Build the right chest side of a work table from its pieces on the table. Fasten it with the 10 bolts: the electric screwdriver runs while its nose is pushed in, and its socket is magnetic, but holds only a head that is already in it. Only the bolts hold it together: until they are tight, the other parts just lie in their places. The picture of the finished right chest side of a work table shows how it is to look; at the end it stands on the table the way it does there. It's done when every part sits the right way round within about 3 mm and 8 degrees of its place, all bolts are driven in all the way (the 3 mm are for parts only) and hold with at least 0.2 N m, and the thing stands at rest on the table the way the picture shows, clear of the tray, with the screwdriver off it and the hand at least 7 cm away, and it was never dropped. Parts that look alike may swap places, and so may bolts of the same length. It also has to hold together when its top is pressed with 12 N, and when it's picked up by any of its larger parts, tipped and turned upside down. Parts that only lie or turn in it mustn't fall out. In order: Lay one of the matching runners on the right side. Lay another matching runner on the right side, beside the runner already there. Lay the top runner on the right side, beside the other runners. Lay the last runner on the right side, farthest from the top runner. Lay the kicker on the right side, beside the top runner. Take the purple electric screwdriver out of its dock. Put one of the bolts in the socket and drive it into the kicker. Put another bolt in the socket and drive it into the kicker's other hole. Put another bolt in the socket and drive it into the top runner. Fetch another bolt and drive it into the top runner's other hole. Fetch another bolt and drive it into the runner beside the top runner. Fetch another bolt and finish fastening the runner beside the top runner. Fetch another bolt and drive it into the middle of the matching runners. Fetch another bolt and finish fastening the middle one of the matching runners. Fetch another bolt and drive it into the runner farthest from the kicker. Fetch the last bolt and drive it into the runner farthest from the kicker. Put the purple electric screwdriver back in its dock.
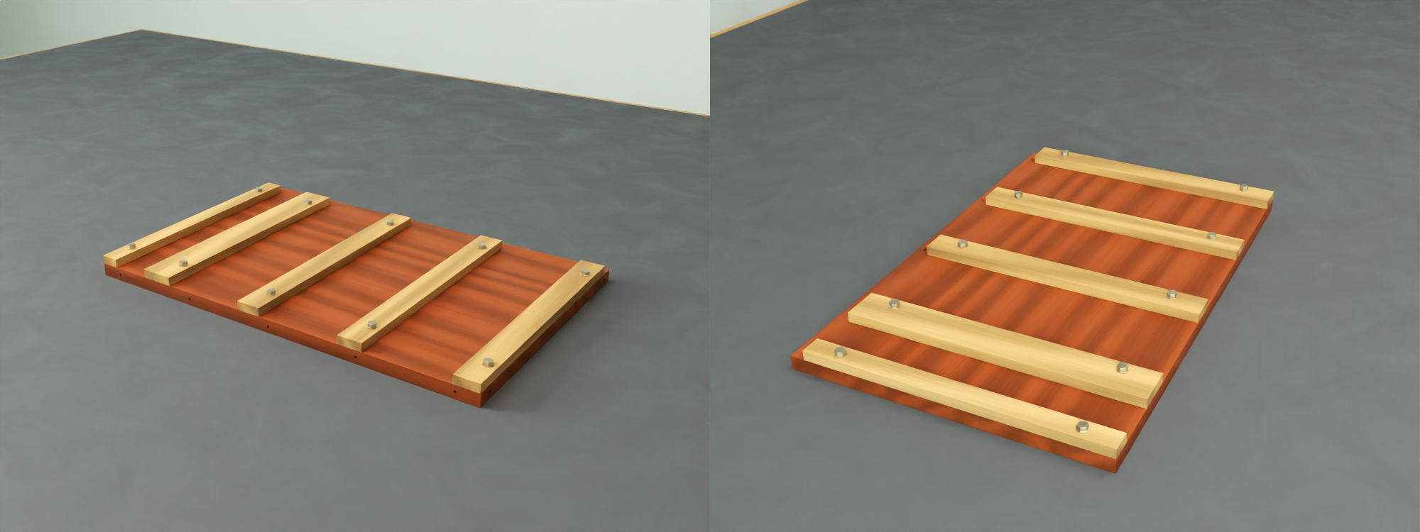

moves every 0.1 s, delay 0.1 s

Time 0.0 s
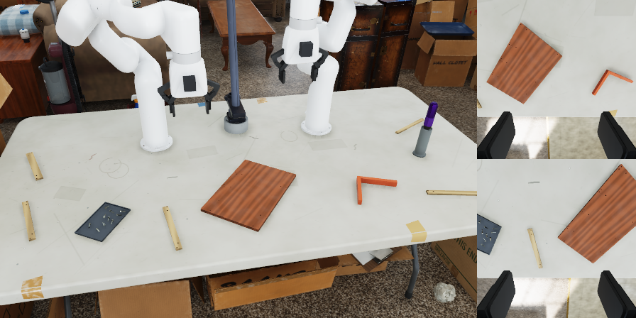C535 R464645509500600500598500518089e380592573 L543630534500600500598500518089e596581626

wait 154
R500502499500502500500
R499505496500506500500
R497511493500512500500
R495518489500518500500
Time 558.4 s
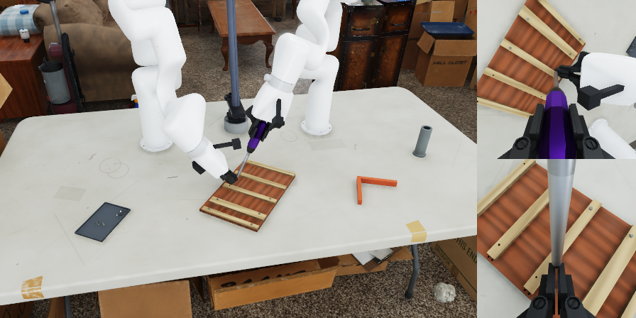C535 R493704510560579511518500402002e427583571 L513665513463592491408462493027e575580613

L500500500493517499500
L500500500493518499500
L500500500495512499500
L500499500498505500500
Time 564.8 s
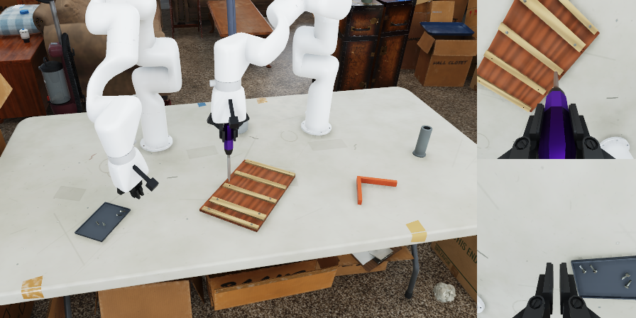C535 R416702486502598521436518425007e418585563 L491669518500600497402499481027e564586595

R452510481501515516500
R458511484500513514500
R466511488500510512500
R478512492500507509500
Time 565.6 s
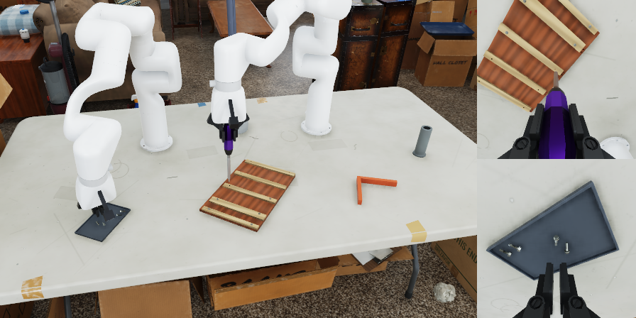C535 R394710478483596524418500442007e418591551 L491669518499600497402499482027e564586595

hold
R500500500
hold
hold
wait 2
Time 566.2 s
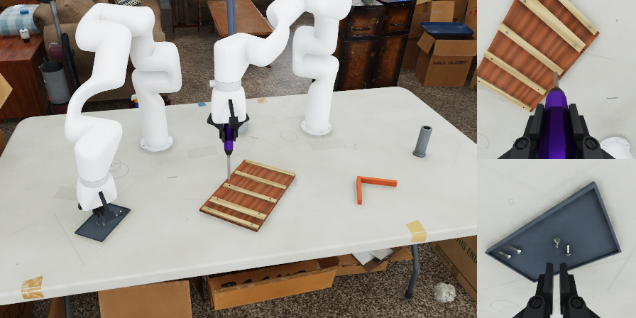C535 R394710479483596524418500442007e418591551 L491669518499600497402499482027e564586595

hold
hold
hold
hold
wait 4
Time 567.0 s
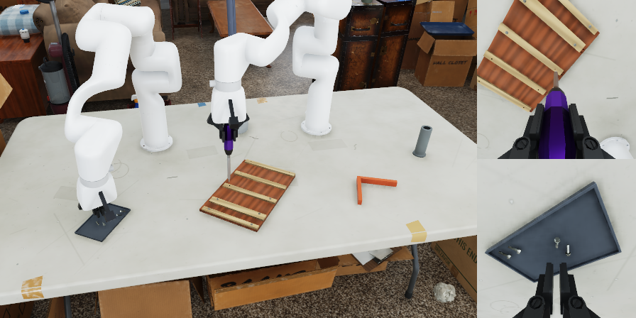C535 R394710479483596524418500442007e418591551 L491669518499600497402499482027e564586595

hold
hold
hold
hold
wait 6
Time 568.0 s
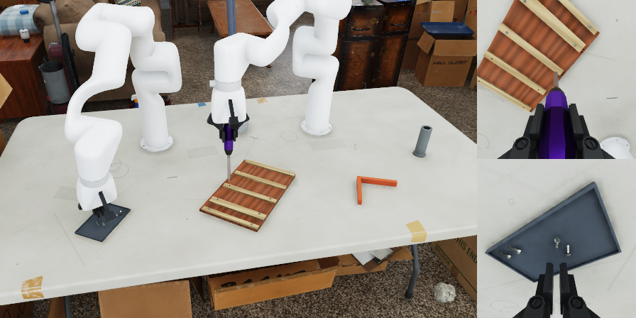C535 R394710479483596524418500442007e418591551 L491669518499600497402499482027e564586595

hold
hold
hold
hold
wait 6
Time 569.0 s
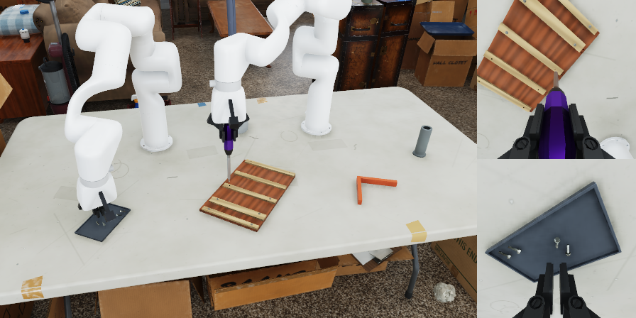C535 R394710479483596524418500442007e418591551 L491669518499600497402499482027e564586595

hold
hold
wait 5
L500501500
L501502500
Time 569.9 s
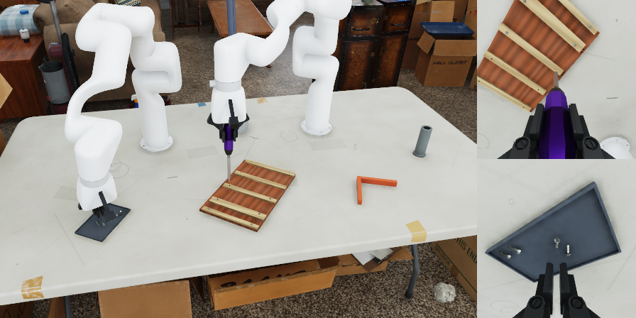C535 R394710479483596524418500442007e418591551 L491669518499600497402499482027e564586595

L501504500
L501503500
L501503500
L501503500
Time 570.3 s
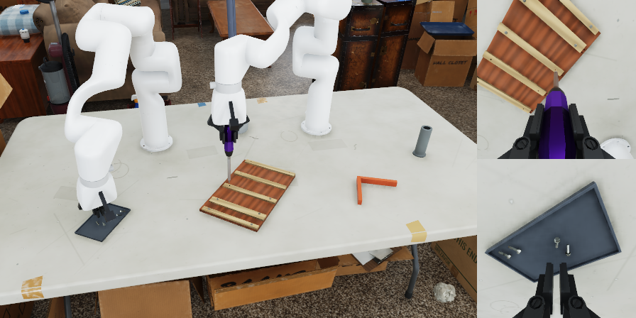C535 R394710479483596524418500442007e418591551 L491671518500600497402499482027e564586595

L501503500
hold
L500501500
L499501500
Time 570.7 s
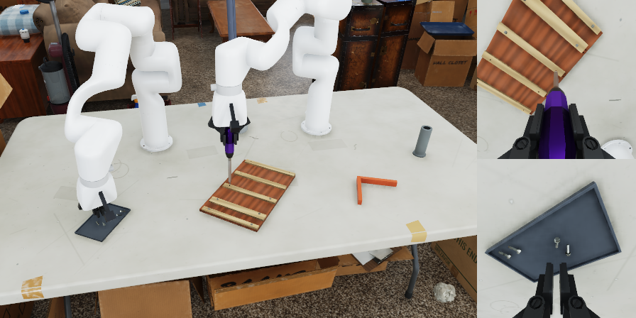C535 R394710479483596524418500442007e418591551 L491672518499600497402499482027e564586594

L499502500
L500502500
hold
L500501500
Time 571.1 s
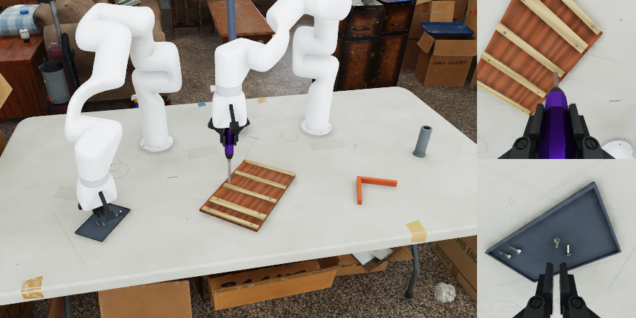C535 R394710479483596524418500442007e418591551 L491673518499600497402499482027e564586594

hold
L500501500
L500501500
L500501500
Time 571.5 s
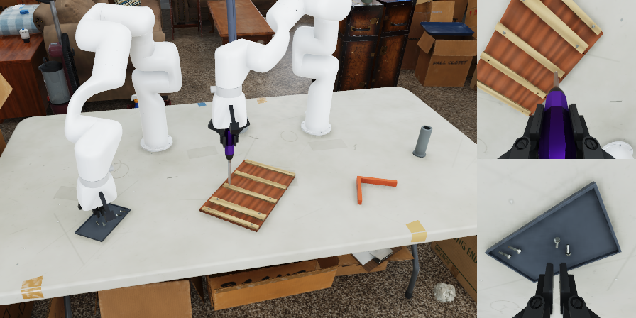C535 R394710479483596524418500442007e418591551 L491674518499600497402499482027e564586594

L500501500
L500501500
hold
hold
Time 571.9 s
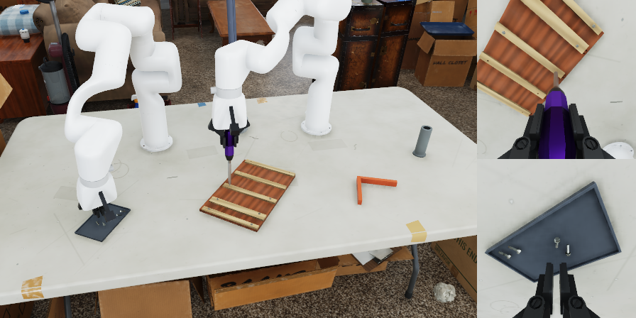C535 R394710479483596524418500442007e418591551 L491675518499600497402499482027e564586594

hold
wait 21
L500502500
L500504500
L500505500
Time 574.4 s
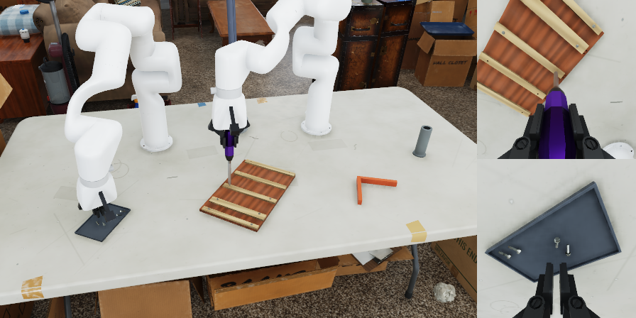C535 R394710479483596524418500442007e418591551 L491675518499600497402499482027e564586594

L500506500
L501506500
hold
L501506500
